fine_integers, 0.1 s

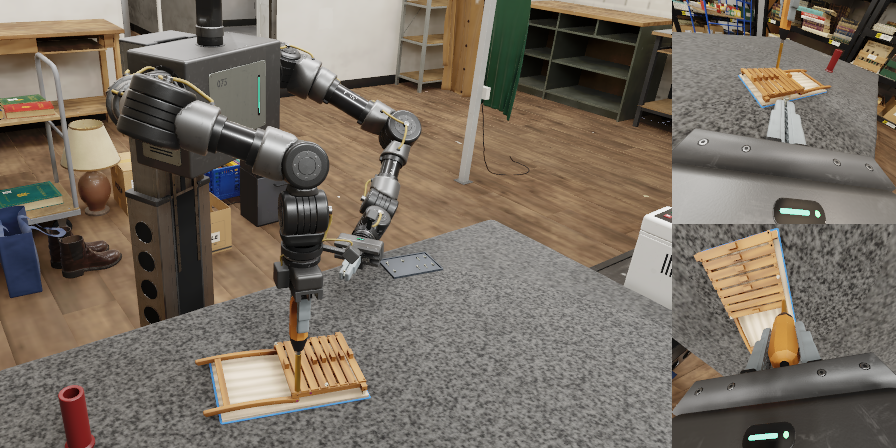R 567 -395 193, 0 0 -100, 73 -68 0, 31. L 488 -76 101, 17 -97 -16, -99 -17 0, 2. Base. Camera 1045 -1163 829, -43 79 -44, 87 50 5
56732,-39503,19269,28748,12581,8,3122,48825,-7601,10078,14630,-12346,12432,192,0,0,0

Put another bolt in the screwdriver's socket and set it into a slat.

56754,-39528,21016,28765,12574,45,0,48871,-7628,10046,14635,-12345,12425,303,0,1,1
